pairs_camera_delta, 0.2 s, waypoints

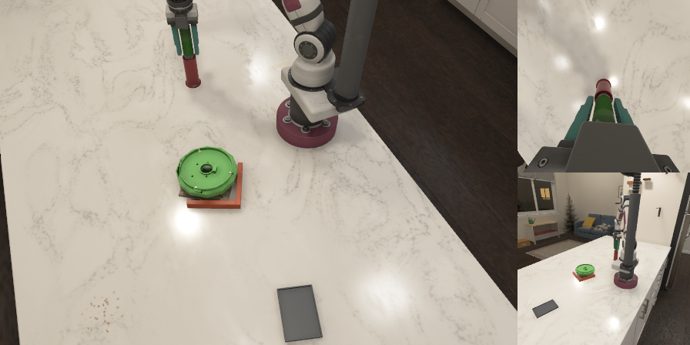R -203 -351 1298, 1 61 79, -100 5 -3, 38. Camera 943, -1 -61 -80

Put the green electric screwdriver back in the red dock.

position x=+0 y=+0 z=+0 rotation rx=-0.2 ry=+0.0 rz=+0.1 grip=+10
